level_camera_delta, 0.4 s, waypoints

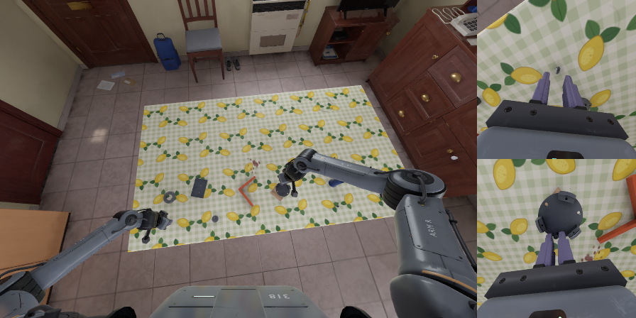R 249 860 200, 1 100 -1, -97 1 -24, 12. L -388 930 2, 1 100 0, -88 1 48, 28. Base. Head 0 69. Camera 979, 0 93 36, 100 0 0

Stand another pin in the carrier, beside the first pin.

R500500500 L491509489500505500497 B500500500 E499500
